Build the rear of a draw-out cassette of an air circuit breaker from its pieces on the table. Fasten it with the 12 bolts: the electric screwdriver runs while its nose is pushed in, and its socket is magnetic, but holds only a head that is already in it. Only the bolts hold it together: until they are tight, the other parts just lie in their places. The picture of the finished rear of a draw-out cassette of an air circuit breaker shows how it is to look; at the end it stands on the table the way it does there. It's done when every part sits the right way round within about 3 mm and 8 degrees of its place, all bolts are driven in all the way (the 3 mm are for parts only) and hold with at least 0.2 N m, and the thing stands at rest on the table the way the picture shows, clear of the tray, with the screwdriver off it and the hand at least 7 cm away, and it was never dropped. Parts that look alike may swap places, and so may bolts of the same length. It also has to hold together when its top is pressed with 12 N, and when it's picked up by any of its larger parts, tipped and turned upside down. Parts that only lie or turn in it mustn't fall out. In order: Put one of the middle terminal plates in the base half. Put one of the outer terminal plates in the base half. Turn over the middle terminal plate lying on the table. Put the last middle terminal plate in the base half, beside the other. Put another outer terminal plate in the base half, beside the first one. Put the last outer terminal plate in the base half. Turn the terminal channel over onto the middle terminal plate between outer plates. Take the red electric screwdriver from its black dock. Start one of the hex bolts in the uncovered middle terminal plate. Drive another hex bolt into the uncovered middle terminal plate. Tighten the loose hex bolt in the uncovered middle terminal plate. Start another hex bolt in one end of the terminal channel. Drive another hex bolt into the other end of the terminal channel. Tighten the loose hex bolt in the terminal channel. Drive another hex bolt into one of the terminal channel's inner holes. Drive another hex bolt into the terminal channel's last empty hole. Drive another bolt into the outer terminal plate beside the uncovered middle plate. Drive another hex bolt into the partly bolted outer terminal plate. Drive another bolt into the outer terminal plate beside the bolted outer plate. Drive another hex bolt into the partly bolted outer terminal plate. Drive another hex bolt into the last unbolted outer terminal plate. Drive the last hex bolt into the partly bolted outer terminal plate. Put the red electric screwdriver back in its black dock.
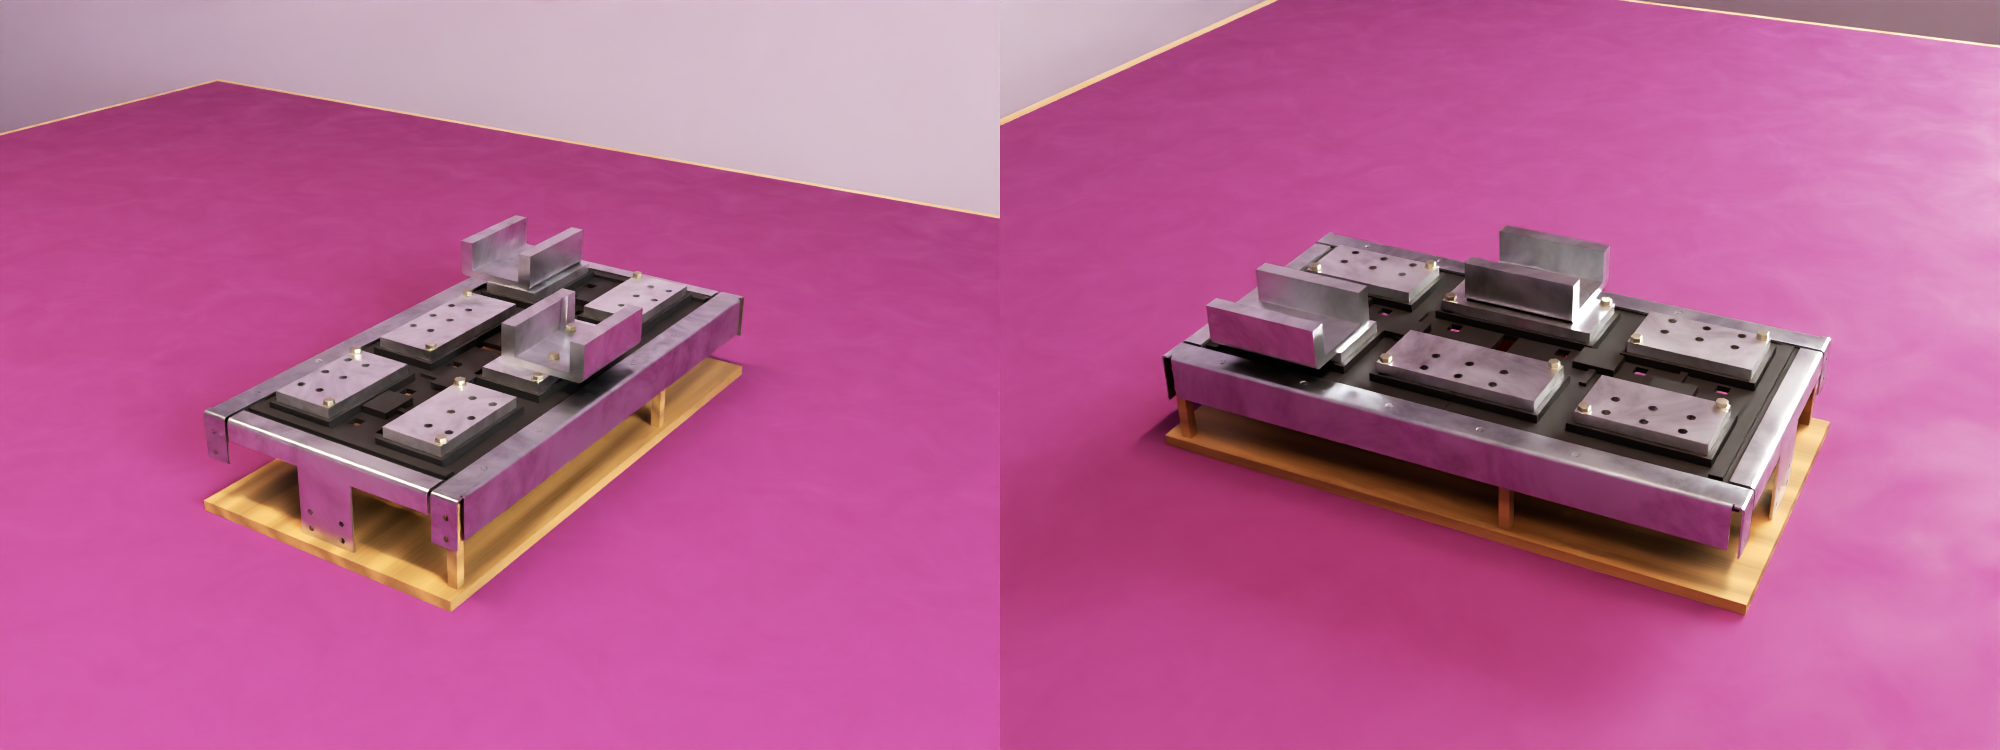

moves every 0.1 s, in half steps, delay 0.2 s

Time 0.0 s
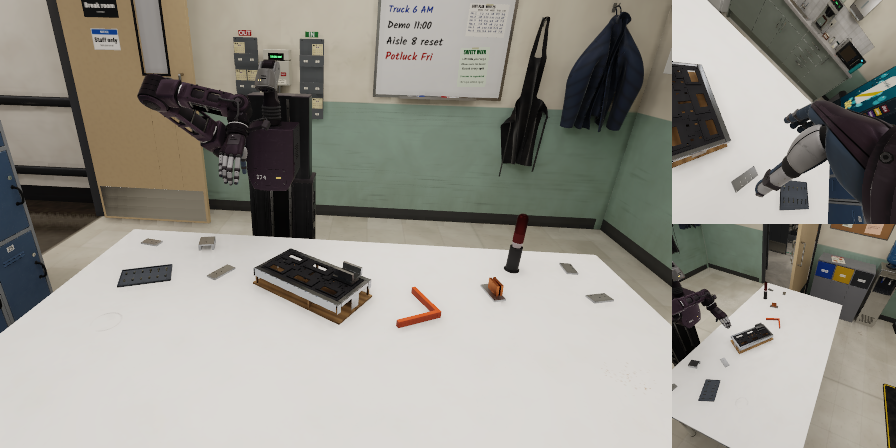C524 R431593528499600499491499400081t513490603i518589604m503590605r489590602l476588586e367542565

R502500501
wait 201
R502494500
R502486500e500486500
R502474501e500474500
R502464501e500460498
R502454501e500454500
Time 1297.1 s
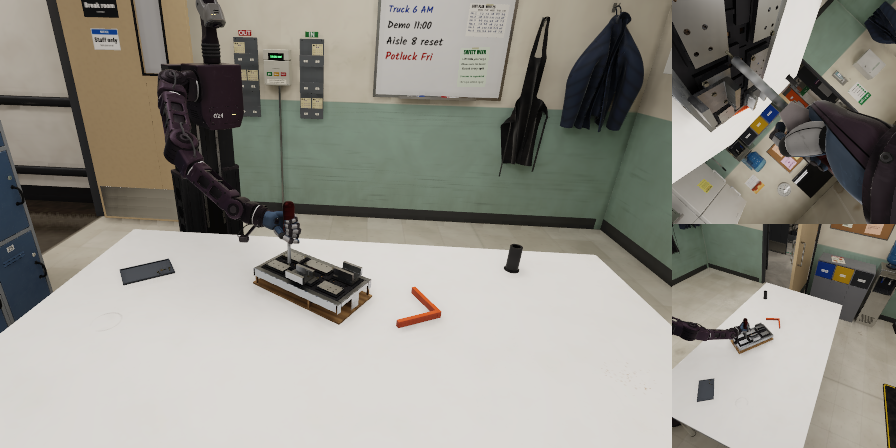C524 R475628499557510419580517558000t530553586i517529560m505528560r493524556l482524555e385580550

Ri501509486
hold
Rm499510490r499511489l499510483
hold
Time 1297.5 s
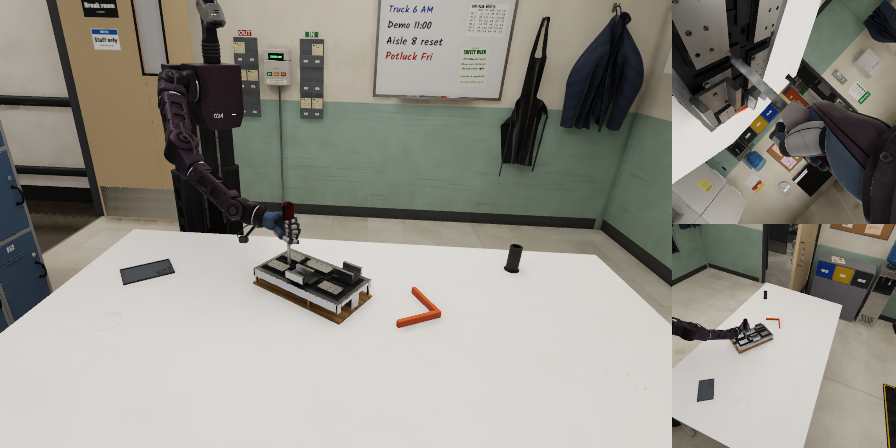C524 R475628499557510419580516558000t530553586i517529560m505528560r492524557l482524555e385580550

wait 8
Rl500511483
hold
R500498502
R500500502m500510490
R501500504
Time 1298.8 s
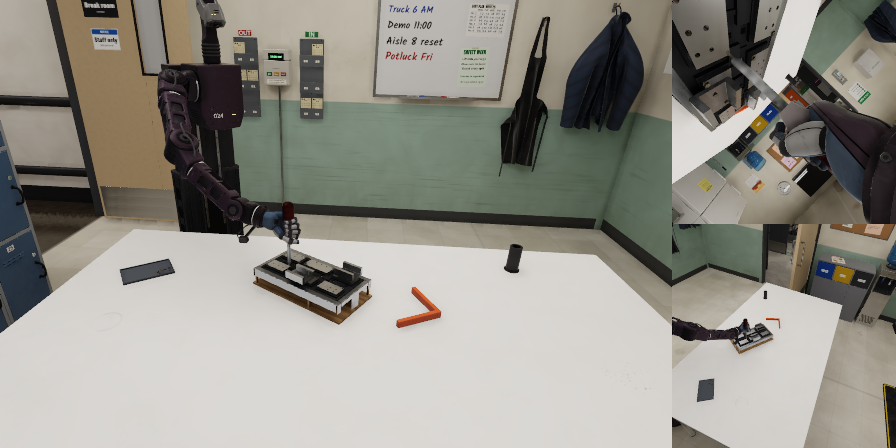C524 R475628499557510419580516558000t530553586i516529560m504528560r493524556l482524555e385580550

hold
R501498506
R501498506
R499500506
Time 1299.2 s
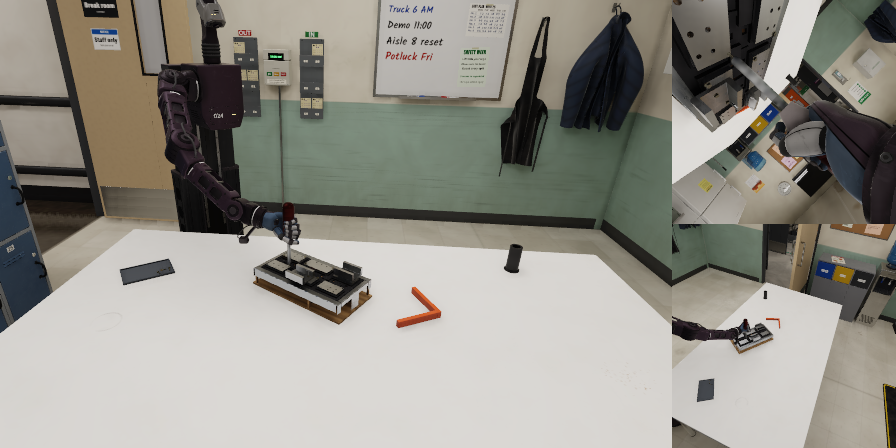C524 R475629499557510419580516558000t530553586i516529560m505528560r493524556l482524555e385580551

hold
R497498505l499510483
R497498503
R498498500r499511489
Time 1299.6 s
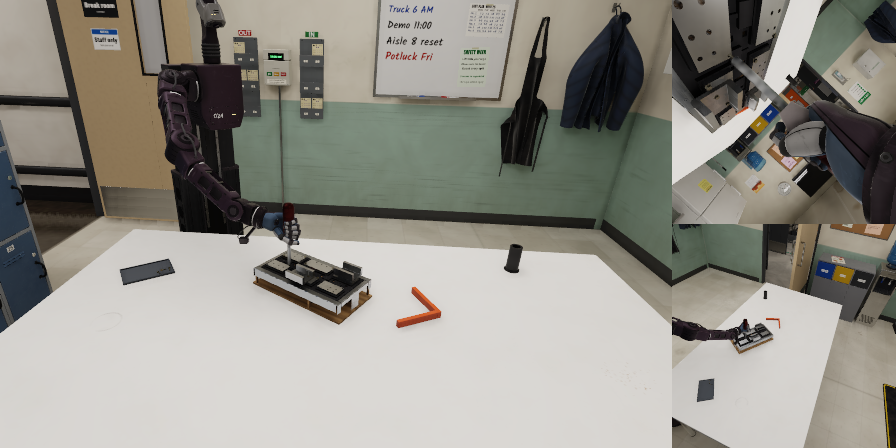C524 R475629499557510419580516558000t530553586i516529560m505528560r493524556l482524555e385580551

hold
R500498502500500502500
R501498504
R501498506
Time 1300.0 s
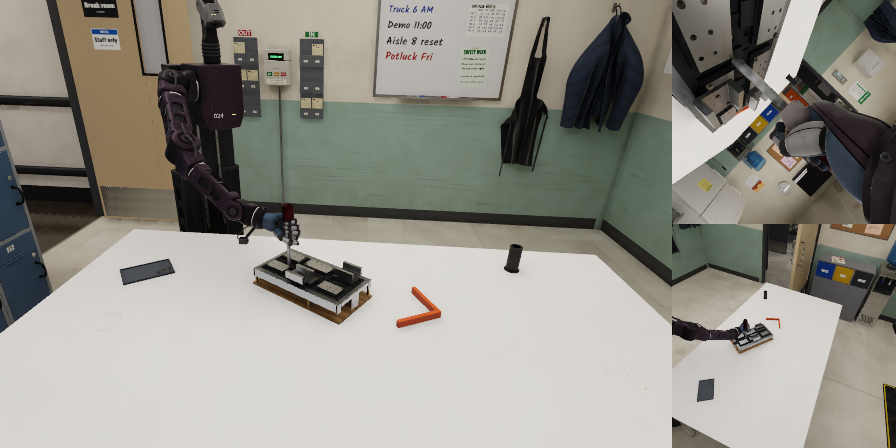C524 R475629499557510419580516558000t530553586i516529560m505528560r493524556l482524555e385580551

hold
hold
hold
hold
hold
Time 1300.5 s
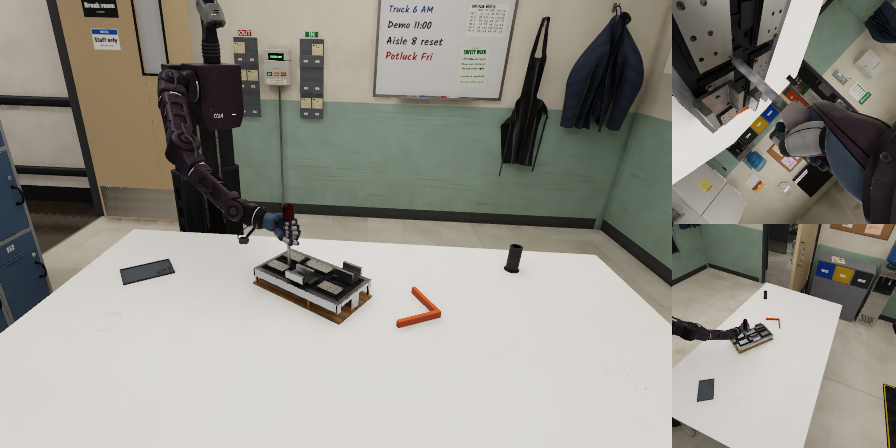C524 R475629499557510419580517558000t530553586i516529560m505528560r493524556l482524555e385580551

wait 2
R501500504
R500502502
R500504502
R501506504
hold
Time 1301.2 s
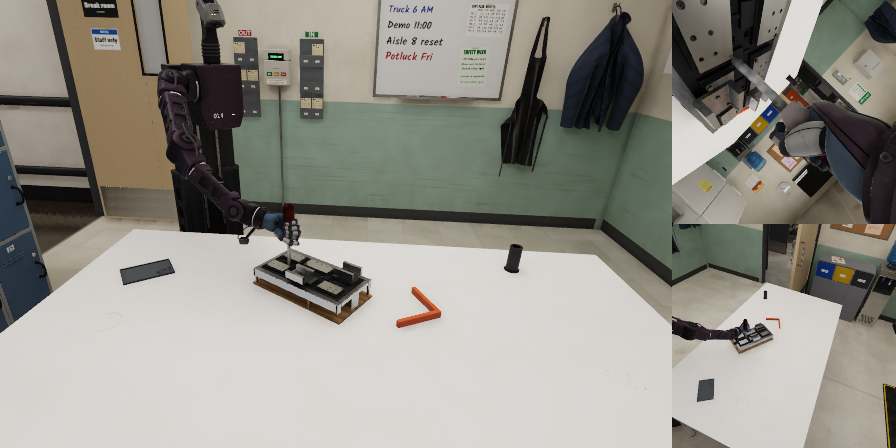C524 R475629499557510419580517558000t530553586i516529560m505528560r493524556l482524555e386580551

hold
hold
R499504506
R497506505
hold
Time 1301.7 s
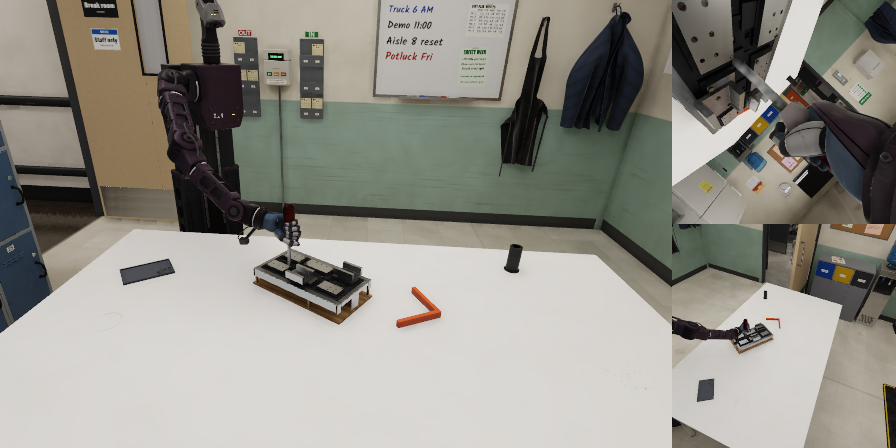C524 R475630499557511419580517558000t530553586i516529560m505528560r493524556l482524555e387580551

R499504504
hold
hold
hold
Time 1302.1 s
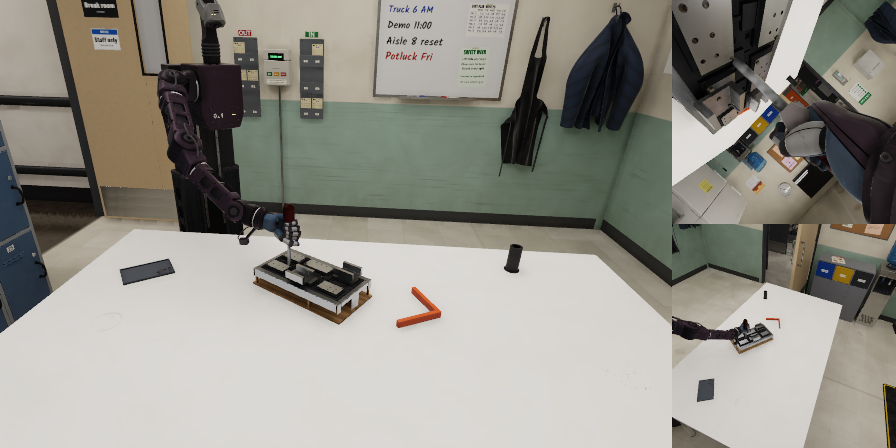C524 R475630499557511419580517558000t530553586i516529560m505528560r493524556l482524555e387581552

hold
hold
R499506504
hold
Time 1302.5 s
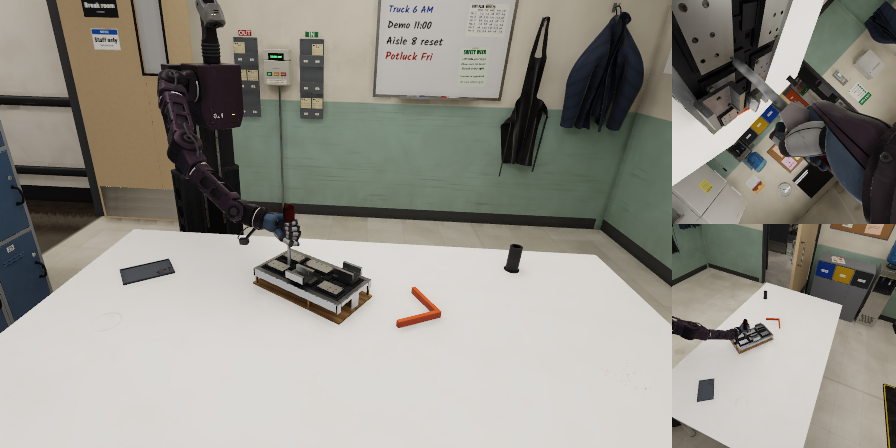C524 R475630499557511419580517558000t530553586i516529560m505528560r493524556l482524555e387581552

hold
hold
hold
R499504502
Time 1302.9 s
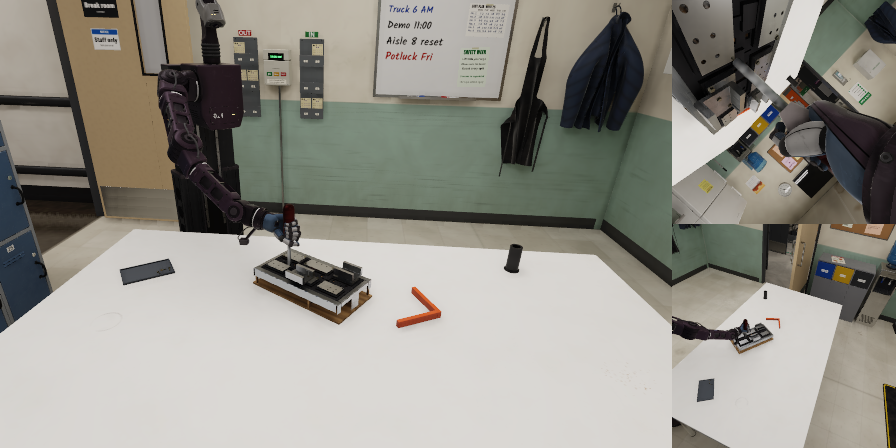C524 R475630499557511419580517558000t530553586i516529560m505528560r493524556l482524555e387581552

R500504500
hold
R500506502
hold
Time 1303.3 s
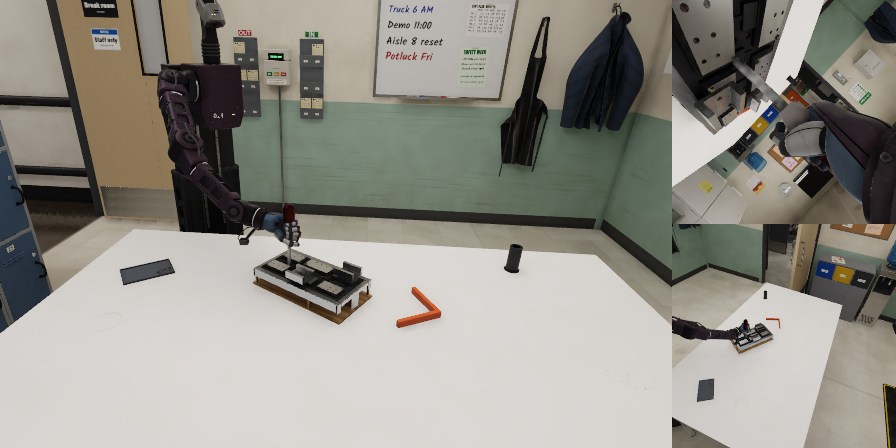C524 R475630499557511419580517558000t530553586i516529560m505528560r493524556l482524555e388581552

hold
Rr498511489
R499504502
hold
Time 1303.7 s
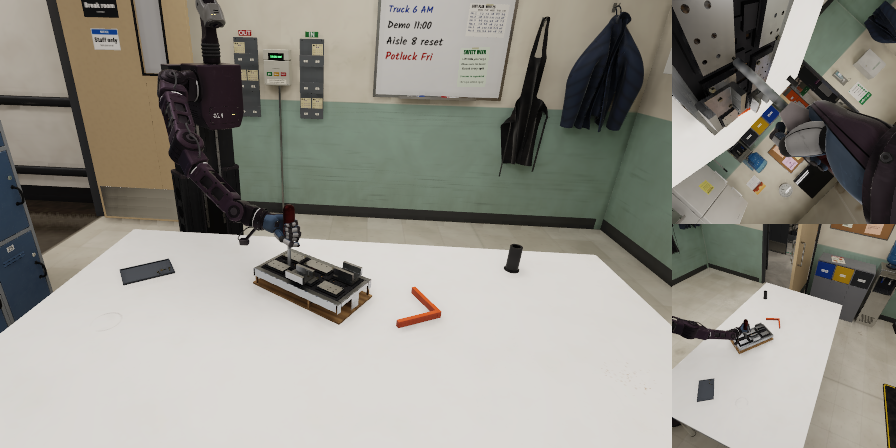C524 R475630499557511419580517558000t530553586i516529560m505528560r493524556l482524555e388580552

hold
hold
Rr499511489
Re507498503
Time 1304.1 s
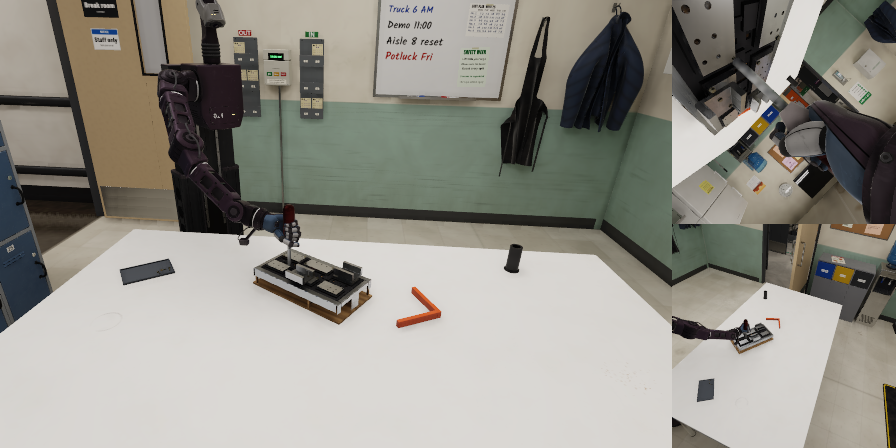C524 R475630499557511419580516558000t530553586i516529560m505528560r492524556l482524555e388581552

hold
hold
hold
R499506502
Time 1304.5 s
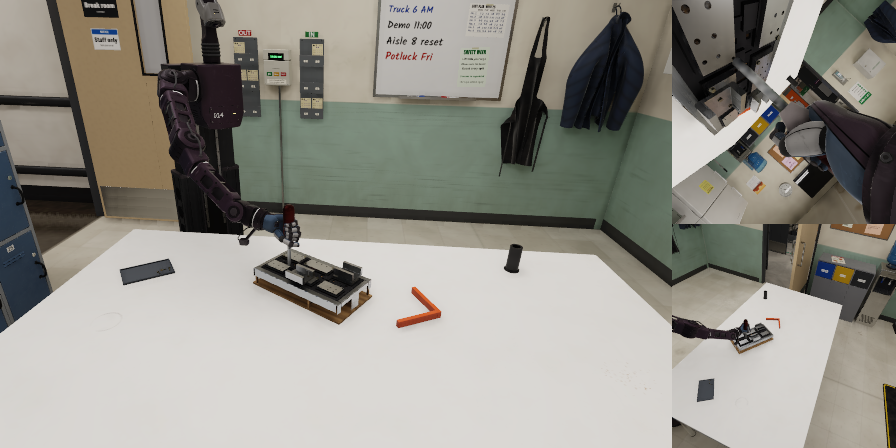C524 R475630499557511419580516558000t530553586i516529560m505528560r492524556l482524555e389580552

hold
hold
hold
hold
R500506502
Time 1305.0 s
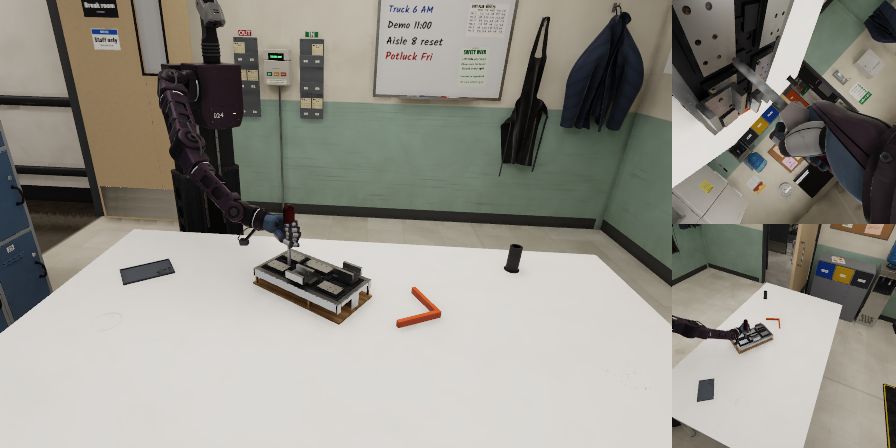C524 R475631499557511419580516558000t530553586i516529560m505528560r492524556l482524555e389580552

hold
hold
hold
R499506502r499511489
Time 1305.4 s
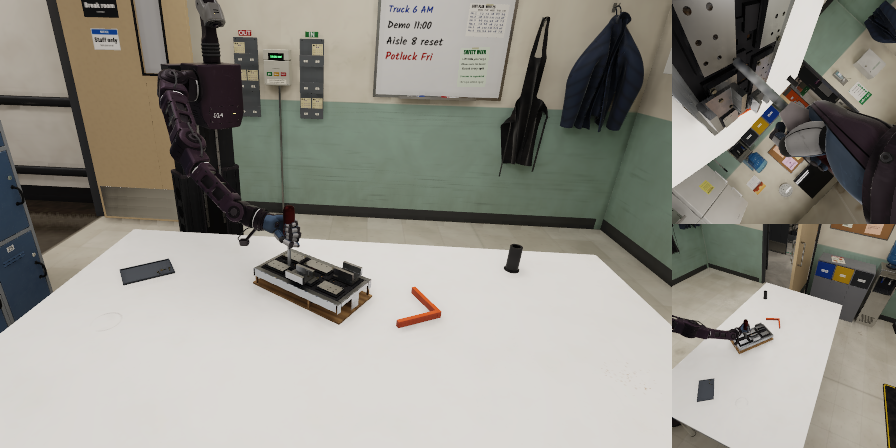C524 R475631499557511419580516558000t530553586i516529560m505528560r492524556l482524555e389580552

hold
hold
hold
hold
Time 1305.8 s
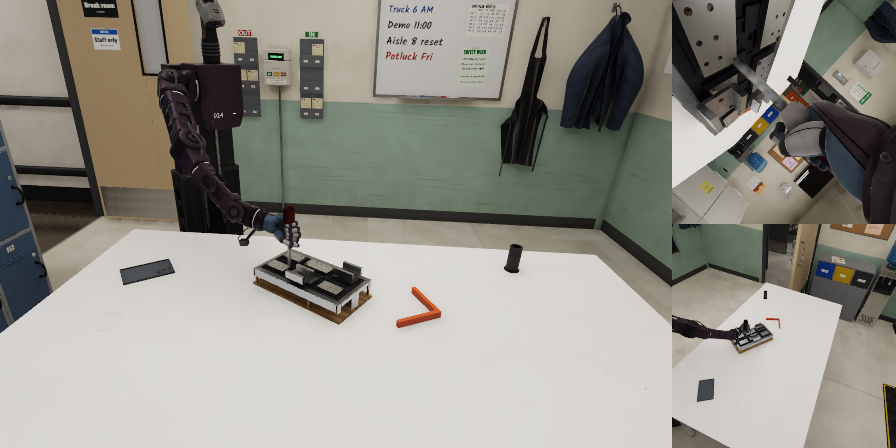C524 R475631499557511419580516558000t530553586i516529560m505528560r493524556l482524555e389580552

hold
R499506502
hold
hold
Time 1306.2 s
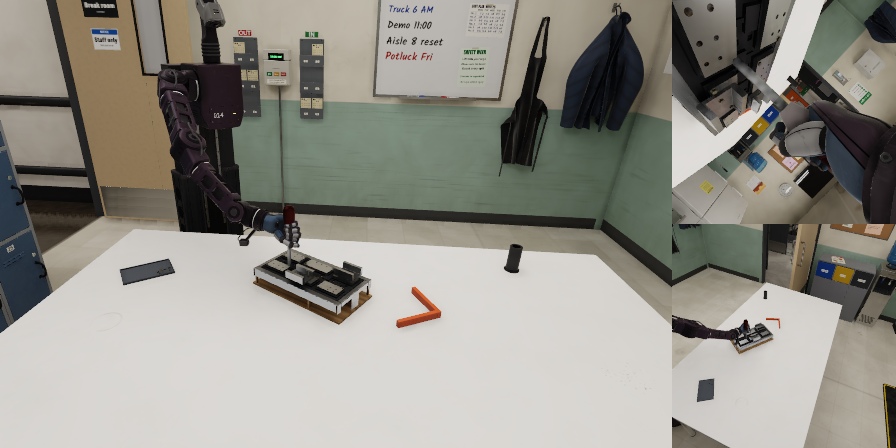C524 R475631499557511419580516558000t530553586i516529560m505528560r493524556l482524555e389580552

hold
R499506502
hold
hold
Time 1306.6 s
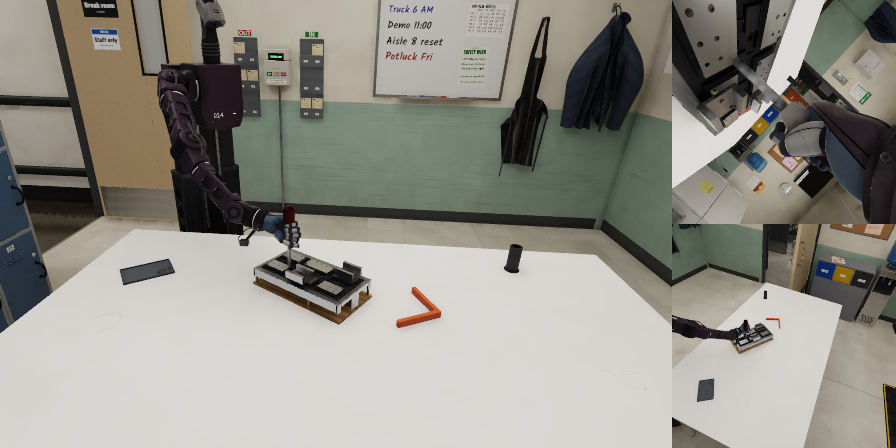C524 R475631499557511419580516558000t530553586i516529560m505528560r493524556l482524555e389580553

R500506502
hold
R499506502
Rl499510482
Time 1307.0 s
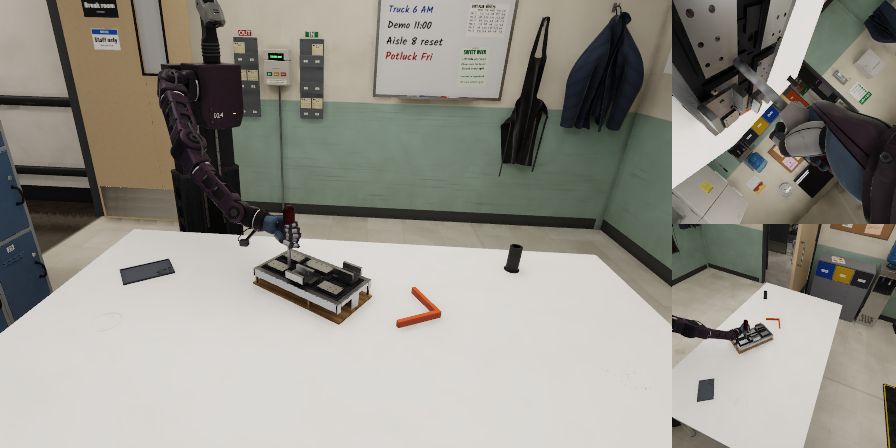C524 R475631499557511419580516558000t530553586i516529560m505528560r493524556l482524555e390580553

hold
R500506502m500510489
hold
hold
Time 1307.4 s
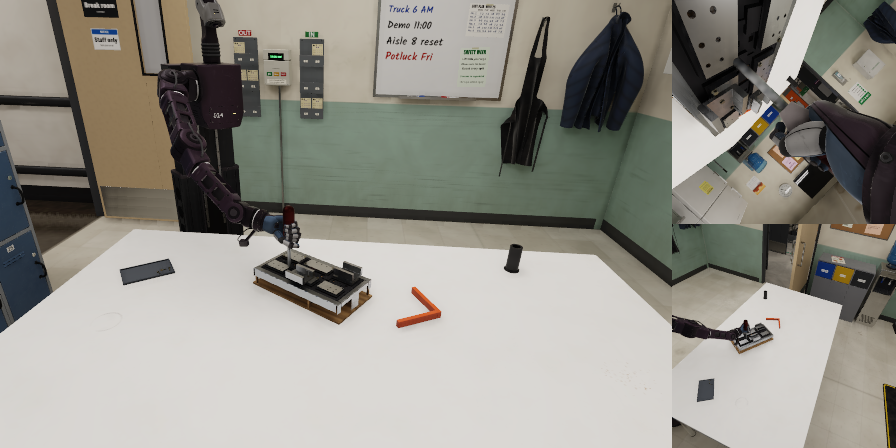C524 R475631499557511419579516559000t530553586i516529560m505528560r493524556l482524555e390580553

hold
Rl500511483
R500504502
R500500502
R500496502
R499496502
R499494502
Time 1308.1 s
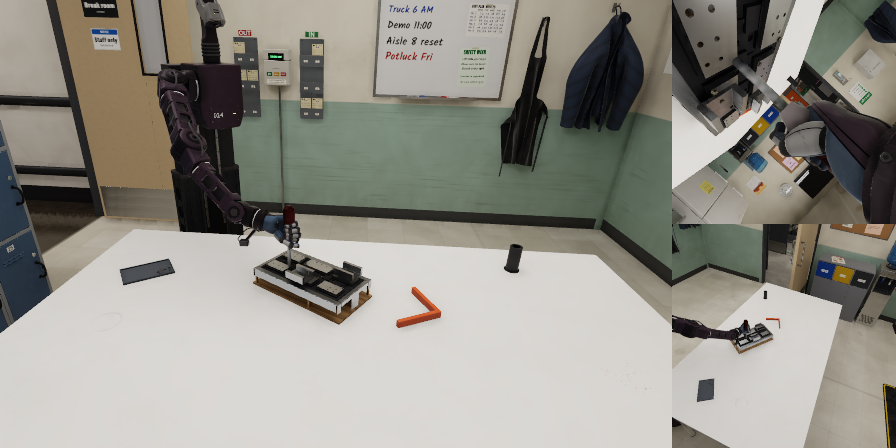C524 R475631499557512419579517558000t530553586i516529560m505528560r493524556l482524555e390580553

R499490502
R499482502
R500476502
R501478504
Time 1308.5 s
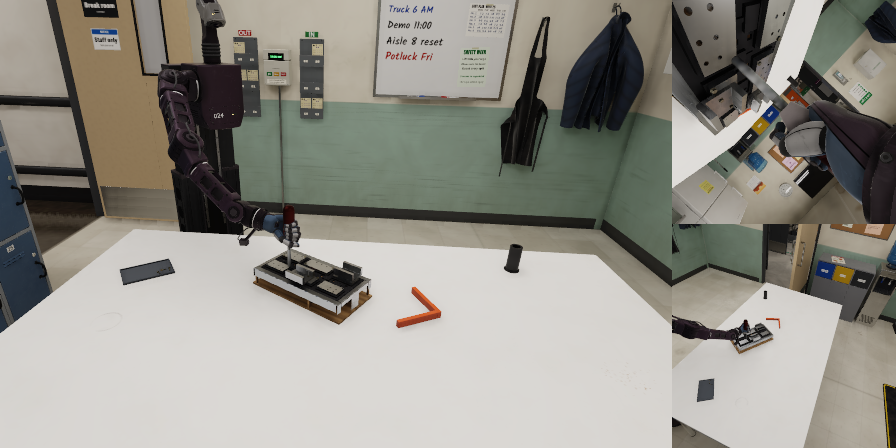C524 R475630499557511419580517558000t530553586i517529560m505528560r493524556l482524555e388580552

R501482506
R501488504e498490492
Rm499510490l499510483
Ri500509486
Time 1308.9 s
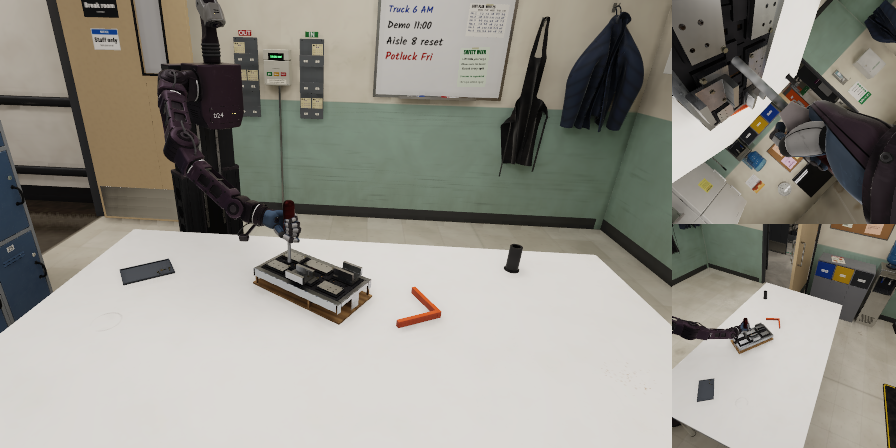C524 R475627499557511419580517558000t530553586i517529560m505528560r493524556l482524555e385578550

hold
hold
hold
hold
hold
Ri501509486
hold
hold
hold
hold
hold
hold
Rm500511490
hold
hold
Ri502509485
hold
hold
hold
hold
hold
hold
hold
hold
Ri501509485
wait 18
Rm500510490
hold
hold
hold
hold
hold
hold
hold
hold
hold
hold
hold
hold
hold
hold
Rl500511484
hold
Rr498511489
Rm499510490
hold
Rl499510483
hold
hold
hold
hold
hold
hold
hold
Rm500510490r499511489
hold
hold
hold
hold
hold
hold
hold
hold
hold
Ri500509486
hold
Rl499510483
hold
hold
Ri501509486
hold
hold
hold
hold
hold
hold
hold
hold
Rr499511490
Ri502509485
hold
Rr499511489
hold
hold
hold
hold
hold
hold
hold
hold
hold
hold
Ri501509486
Rm500510490
hold
hold
hold
hold
hold
hold
hold
hold
hold
hold
Ri501509485
hold
hold
hold
Rl500511482
hold
hold
hold
hold
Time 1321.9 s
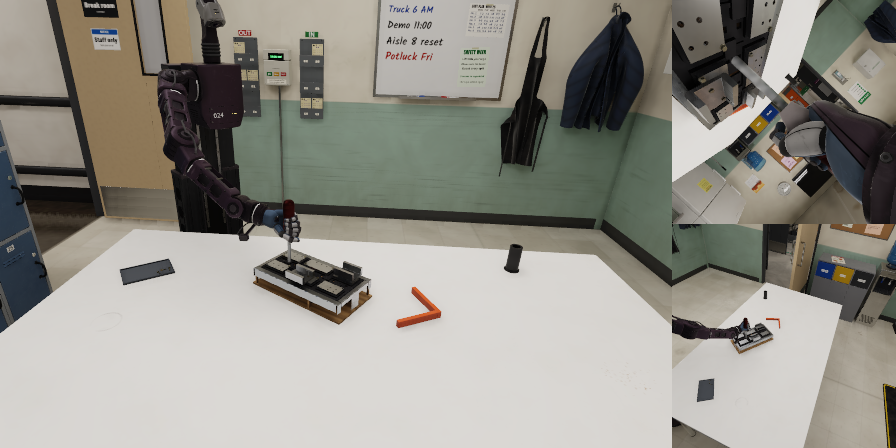C524 R475627499557510419580517558000t530553586i516529560m504528560r493524556l482524555e385577549

hold
Rr498511489
hold
Rl499510483
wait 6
Rm499510490r499511489
hold
hold
hold
R499490502
R499482502
R496474501502502500500
R494474501506502499500
R490482500512506497500m500510490
R486496501518508496500
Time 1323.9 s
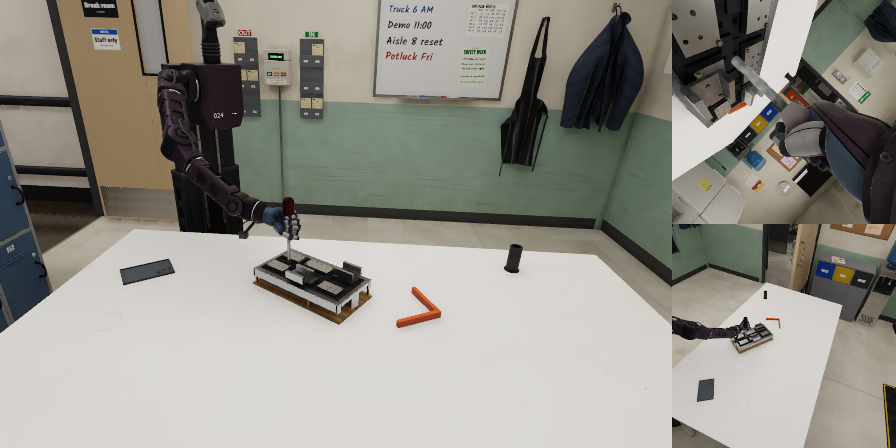C524 R475624499557511418580516558000t530553586i516529560m504528560r493524556l482524555e383576548

R478510501523510494500
R473516500527514494500
R469518499531516491500
R467518498533518490500
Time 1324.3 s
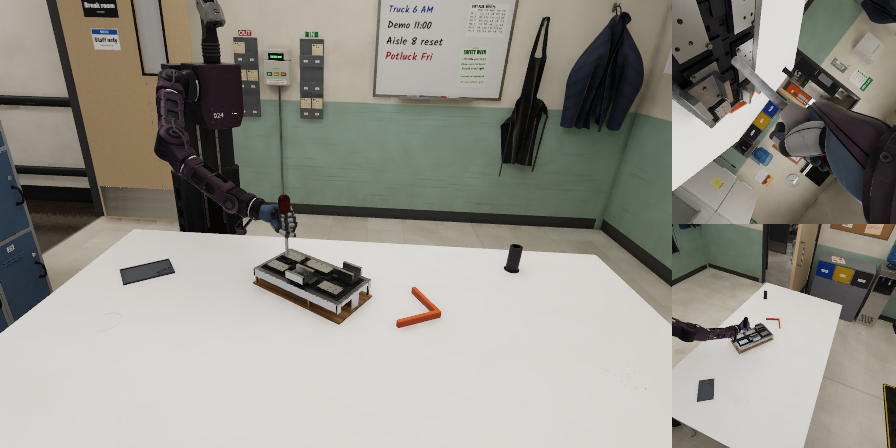C524 R472623498553518417583508555000t530553586i516529560m505528560r493524556l482524555e379576547

R465518498533518490500
R463518501533518492500
R461516501533518492500
R462516503533518492500e468502495
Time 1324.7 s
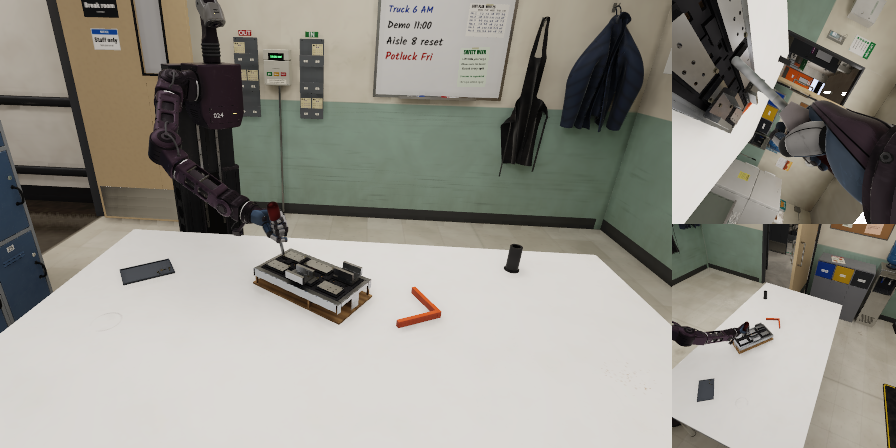C524 R465628496545534417589491544000t530553586i516529560m505528560r493524556l482524555e373579547

R462516503535520492500
R464516502533520492500
R461516501533520492500
R460514503533520490500
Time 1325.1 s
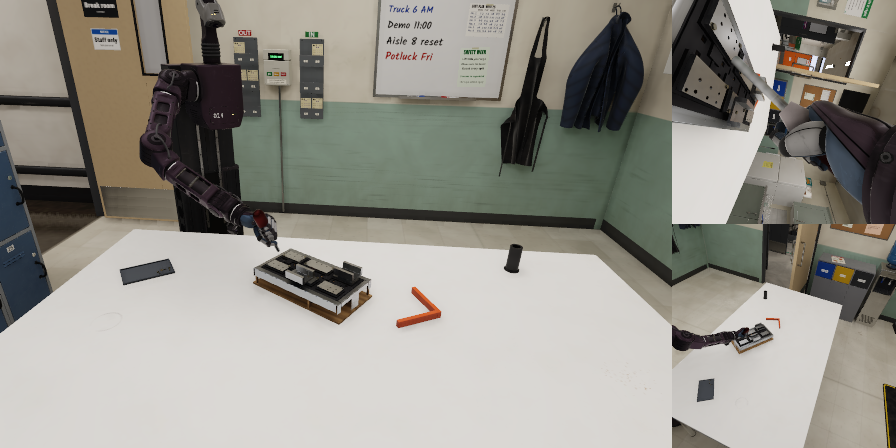C524 R457632496536550422593477528000t530553586i516529560m505528560r493524556l482524555e367580546

R458512506533522490500
R461510507531522493500
R463508507531522493500
R465508508531522493500
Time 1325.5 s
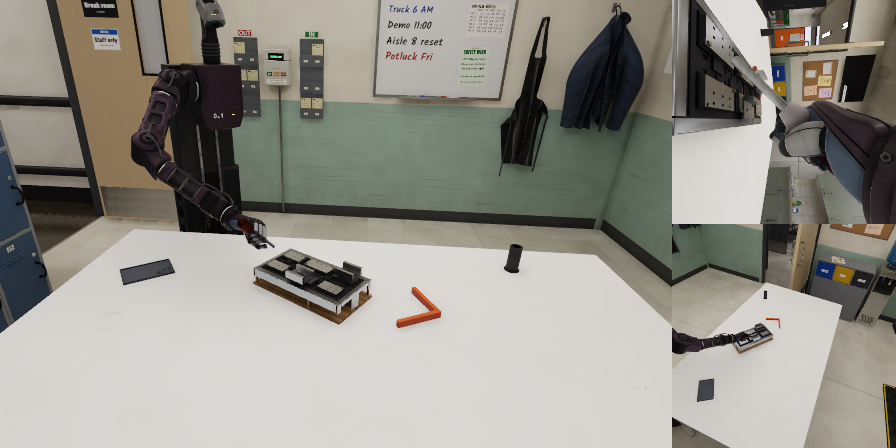C524 R449636496529566430594466508000t530553586i516529560m505528560r493524556l482524555e361579545

R463508509531522493500
R461508509532522495500
R459508510532522495500
R458508512531524493500
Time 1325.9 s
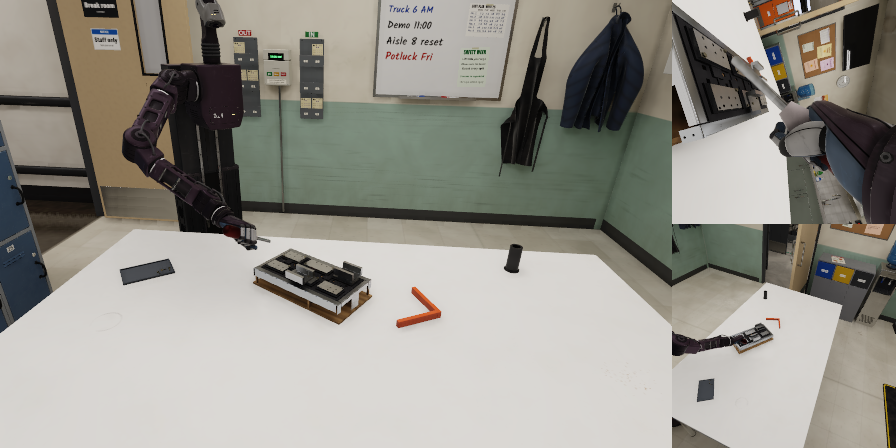C524 R441639497524578442591462485000t530553586i516529560m505528560r493524556l482524555e356576544

R458508514529524493500
R461510516530524495500e479484497
R462510515530524495500
R461510516530526495500
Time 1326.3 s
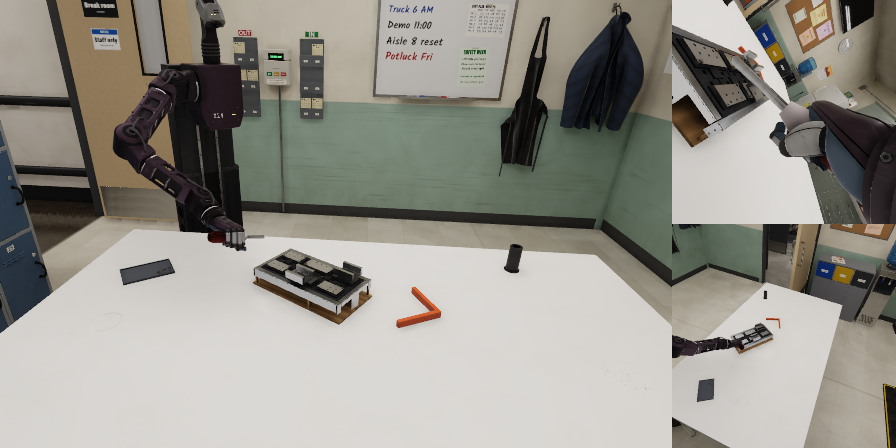C524 R432642499519588457585463462000t530553586i516529560m505528560r493524556l482524555e350574544

R457510518529526493500
R458510520529524493500i501509486
R458510522530526495500
R458510522528526497500e477484499
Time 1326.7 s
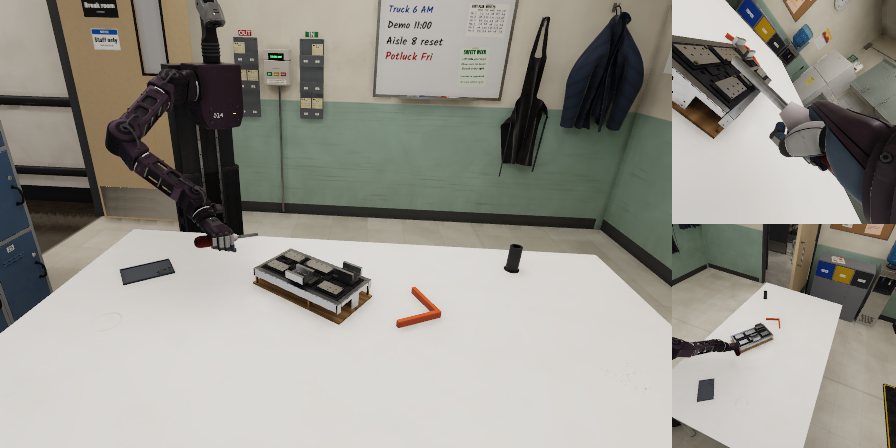C524 R424645502517595473575470441000t530553586i516529560m505528560r493524556l482524555e346571544

R460510524528526497500
R463510525528526495500
R461510526528528495500l499511484
R463512527528526495500
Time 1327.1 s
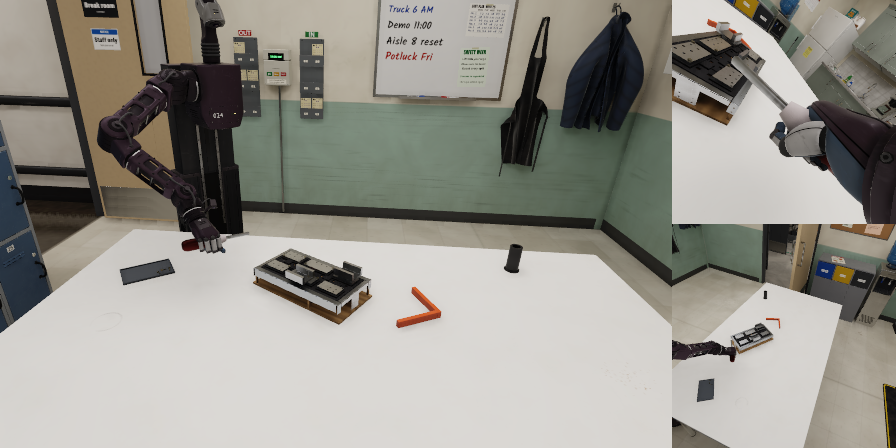C524 R415648507517598490562481424000t530553586i516529560m505528560r493524556l482524555e341569544

R463512527528526497500
R466514529526528498500
R464514529526528498500
R464514529526528498500e484492502
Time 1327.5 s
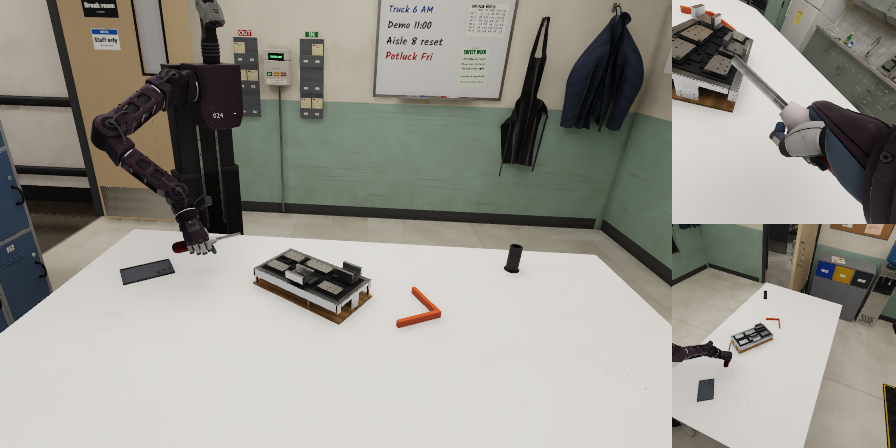C524 R407651512520598506545496411000t530553586i516529560m505528560r493524556l482524555e336568545

R464512529526528498500
R464512531527528500500
R463512535527528500500
R464510537527528500500
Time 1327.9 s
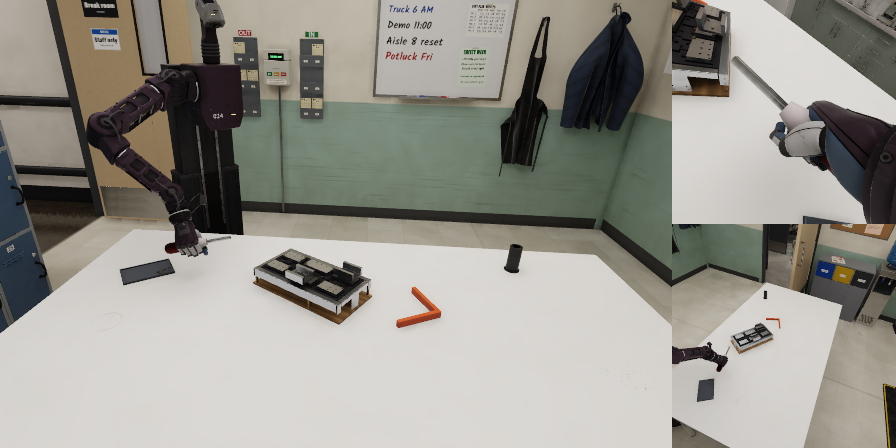C524 R400654518525595520526513404000t530553586i516529560m505528560r493524556l482524555e332567546

R466510537527530500500
R469512534525530500500
R471514534525528500500
R469514534525528500500
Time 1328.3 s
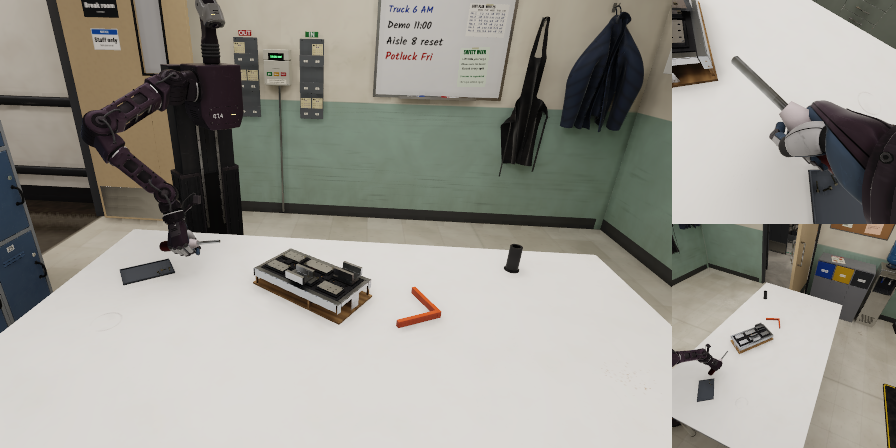C524 R392657525531590532506531405000t530553586i516529560m505528560r493524556l482524555e328566548

R467510535525530500500
R470508538525530502500
R474508539525530502500
R474506539525530502500
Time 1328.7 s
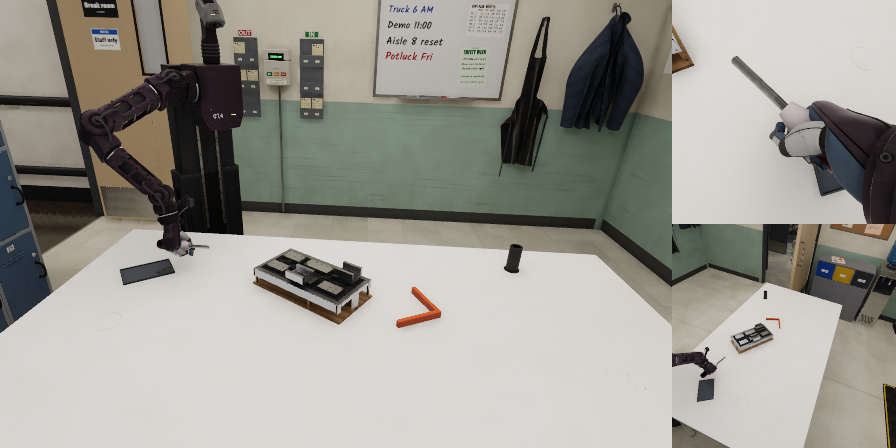C524 R386660532539583540487548413000t530553586i516529560m505528560r493524556l482524555e325566549

R472506537523530503500l499510483e491492504
R472508537523530503500
R476508537525530502500
R475508541526530504500
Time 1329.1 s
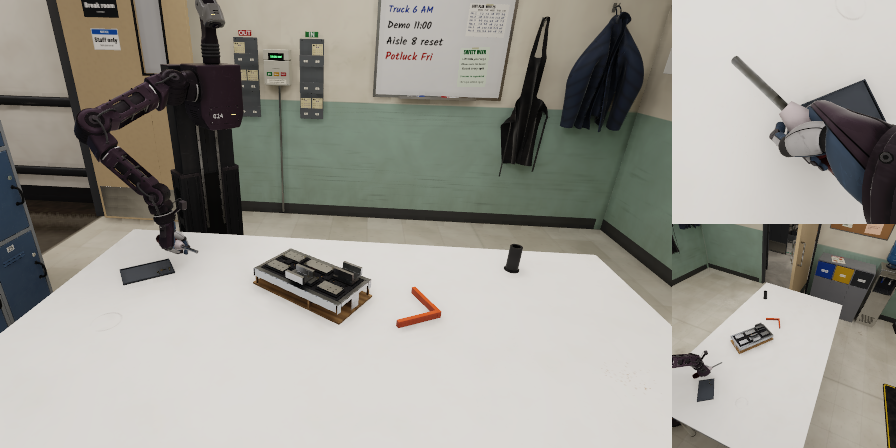C524 R380662540547576545469562427000t530553586i516529560m505528560r493524556l482524555e322565550

R477504540524528505500
R477500540524528505500
R479498540524530505500
R479500540524530505500
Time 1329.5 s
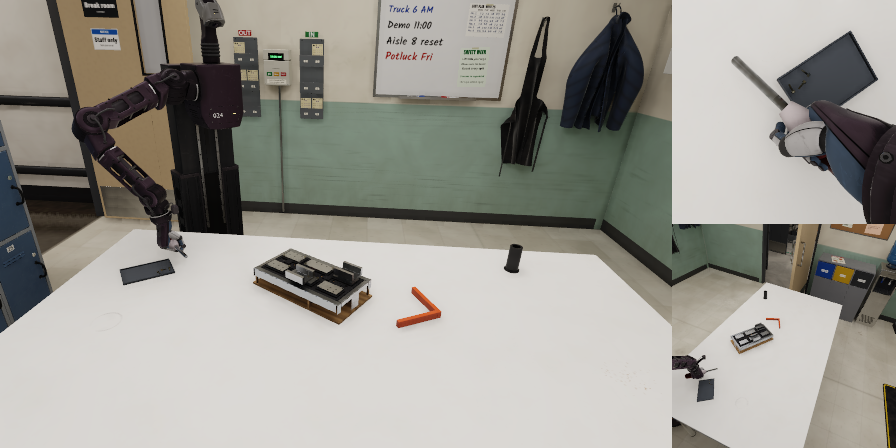C524 R375664548555569546455572447000t530553586i516529560m505528560r493524556l482524555e320565552

R482502535522528505500
R485500530520524506500
R488502526515518505500
R491504521511514504500l500511483
